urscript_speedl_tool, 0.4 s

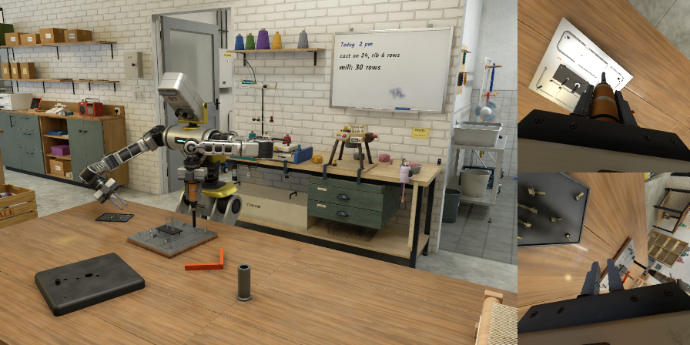R -606 583 1766, 74 65 -16, 65 -63 43, 14. L -264 495 1621, 0 100 0, 98 0 -20, 36. Base. Camera 666, 0 24 97, 100 0 0

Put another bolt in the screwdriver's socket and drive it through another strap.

speedl(in_tool([0.013, -0.004, -0.009, 0.09, 0.08, -0.36]), a=5) # right
rq_move(222) # right
speedl(in_tool([0.000, 0.000, 0.000, 0.00, 0.00, 0.00]), a=5) # left
rq_move(255) # left
set_base([0.000, 0.000, 0.000])
